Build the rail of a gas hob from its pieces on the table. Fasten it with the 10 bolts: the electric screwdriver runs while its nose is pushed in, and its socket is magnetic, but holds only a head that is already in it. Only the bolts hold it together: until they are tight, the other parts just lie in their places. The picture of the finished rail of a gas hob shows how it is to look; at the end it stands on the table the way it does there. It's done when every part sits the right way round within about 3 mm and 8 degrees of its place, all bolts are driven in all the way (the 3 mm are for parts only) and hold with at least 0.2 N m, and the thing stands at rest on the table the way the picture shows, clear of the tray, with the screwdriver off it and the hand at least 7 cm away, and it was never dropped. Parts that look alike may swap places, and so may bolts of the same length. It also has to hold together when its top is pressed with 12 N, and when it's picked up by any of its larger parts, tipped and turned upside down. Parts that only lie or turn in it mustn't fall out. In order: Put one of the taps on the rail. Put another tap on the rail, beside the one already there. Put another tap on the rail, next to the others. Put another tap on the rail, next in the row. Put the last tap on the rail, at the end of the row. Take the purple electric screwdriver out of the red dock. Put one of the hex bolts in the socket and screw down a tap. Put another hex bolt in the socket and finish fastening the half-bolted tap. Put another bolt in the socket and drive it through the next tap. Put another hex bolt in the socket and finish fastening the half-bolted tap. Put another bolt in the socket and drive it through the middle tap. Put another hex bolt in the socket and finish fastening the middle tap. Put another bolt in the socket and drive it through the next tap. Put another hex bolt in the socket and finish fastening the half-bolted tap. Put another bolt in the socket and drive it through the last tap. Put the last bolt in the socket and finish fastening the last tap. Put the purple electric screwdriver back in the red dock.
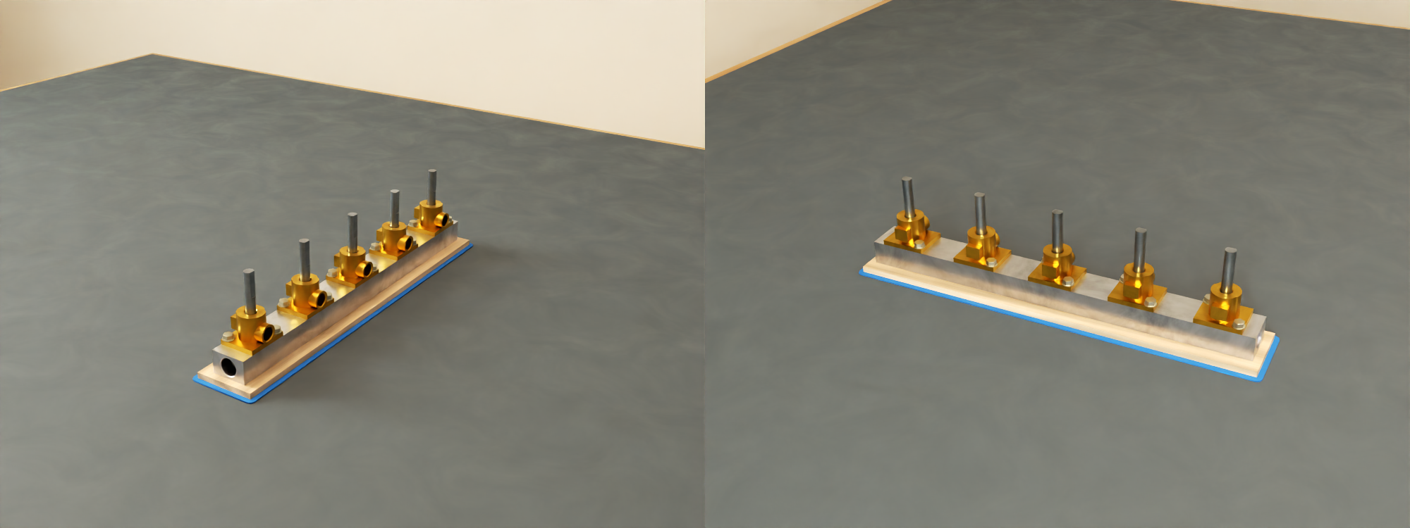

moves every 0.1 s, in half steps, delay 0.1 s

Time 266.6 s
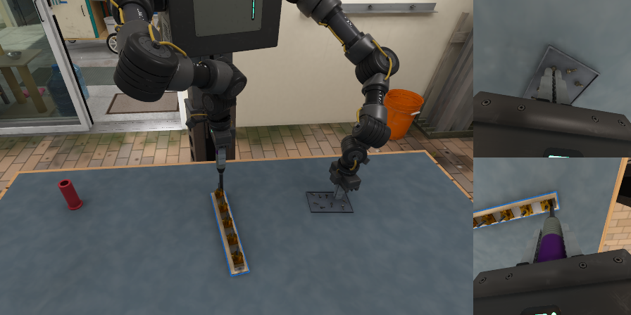C539 R488649429500600500475500597032e456554384 L593691428500600500527500404003e613589476

hold
hold
hold
hold
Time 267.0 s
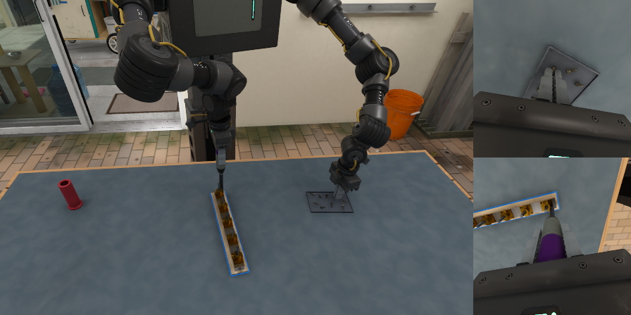C539 R488649429500600500475500597032e456554384 L593691428500600500527500404003e613589476

hold
L500502500
hold
hold
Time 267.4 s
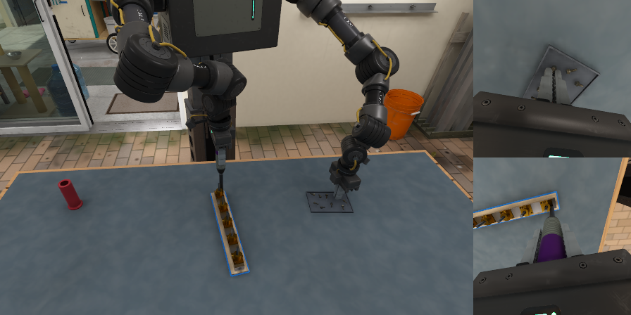C539 R488649429500600500475500597032e456555384 L593691428500600500527500404003e613589476

hold
hold
hold
hold
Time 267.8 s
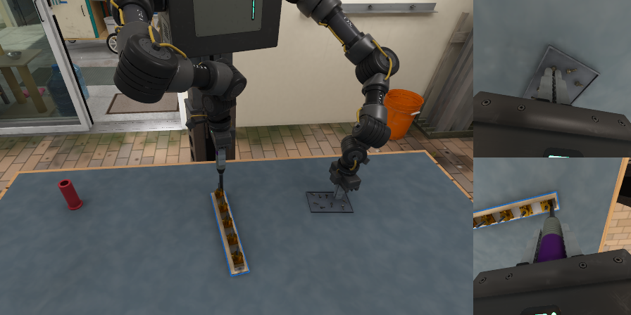C539 R488650429500600500475500597032e456555384 L593691428500600500527500404003e613589476

hold
hold
hold
hold
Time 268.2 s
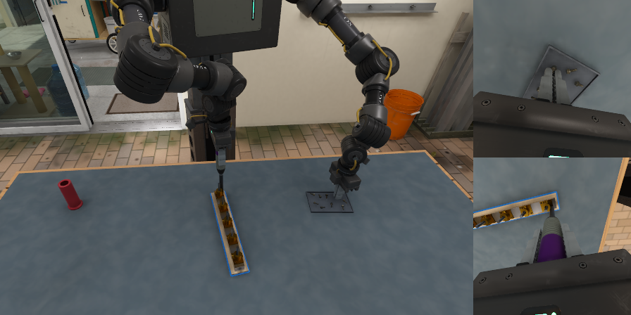C539 R488650429500600500475500597032e456555384 L593691428500600500527500404003e613589476

hold
hold
hold
hold
